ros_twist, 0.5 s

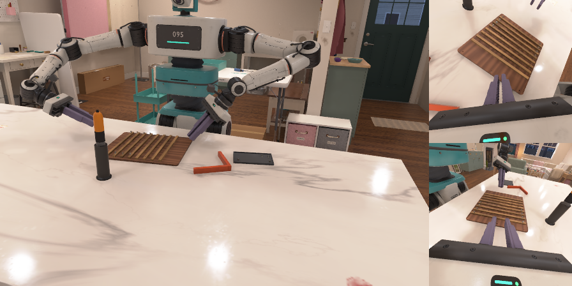R 450 -230 97, -22 87 -44, 97 24 0, 25. L 341 141 54, 22 -60 -77, -63 -69 35, 8. Base. Camera 1454 561 495, -89 -26 -37, -30 95 4

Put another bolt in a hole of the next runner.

right_twist: {linear: {x: 0.000, y: 0.000, z: 0.000}, angular: {x: 0.00, y: 0.00, z: 0.00}}
right_gripper: {position: 0.025}
left_twist: {linear: {x: 0.037, y: 0.242, z: -0.006}, angular: {x: 0.62, y: 0.63, z: 0.95}}
left_gripper: {position: 0.009}
cmd_vel: {linear: {x: 0.000, y: 0.000}, angular: {z: 0.000}}
